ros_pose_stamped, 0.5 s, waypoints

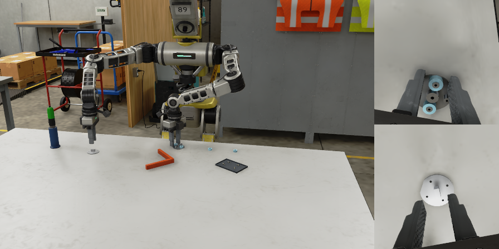R 522 -344 62, 0 -1 -100, 98 19 0, 30. L 378 11 17, 1 0 -100, -86 51 0, 31. Base. Camera 2005 431 697, -92 -20 -33, -21 98 -1
right_pose: {position: {x: 0.5217, y: -0.3441, z: 0.0616}, orientation: {x: 0.638, y: 0.770, z: -0.002, w: 0.001}}
right_gripper: {position: 0.0300}
left_pose: {position: {x: 0.3779, y: 0.0107, z: 0.0168}, orientation: {x: -0.493, y: 0.870, z: 0.000, w: 0.003}}
left_gripper: {position: 0.0308}
base: {forward: 0.0000, left: 0.0000, turn_left: 0.000}

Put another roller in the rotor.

right_pose: {position: {x: 0.5217, y: -0.3439, z: 0.0616}, orientation: {x: 0.638, y: 0.770, z: -0.002, w: 0.001}}
left_pose: {position: {x: 0.3784, y: 0.0135, z: 0.0358}, orientation: {x: -0.501, y: 0.866, z: 0.000, w: 0.003}}
left_gripper: {position: 0.0247}
base: {forward: 0.0001, left: 0.0000, turn_left: 0.000}
